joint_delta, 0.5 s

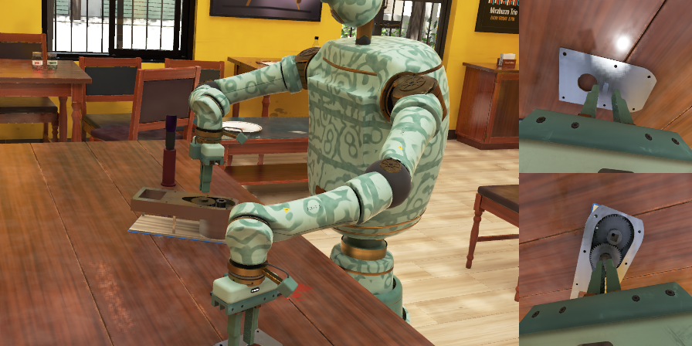R joints 75 32 -77 112 111 -120 117, 435 -109 884, 2 0 -100, 0 100 0, 5. L joints 69 46 -61 49 100 -97 -44, 570 477 801, 0 0 -100, 96 29 0, 24. Torso joints 293. Base. Camera 1017 1432 1423, -41 -87 -29, -91 41 8

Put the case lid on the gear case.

R500500500500500500500502 L484485501476480534477500
